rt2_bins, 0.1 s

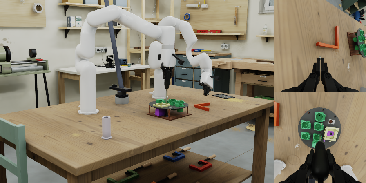R 423 -16 242, 0 -2 -100, 12 -99 2, 31. L 405 428 77, 40 -58 -71, -15 -80 58, 2. Camera 1681 -1496 498, -70 69 -18, 70 72 0

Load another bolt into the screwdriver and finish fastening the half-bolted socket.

0 128 128 128 128 128 128 255 130 113 129 127 116 113 255
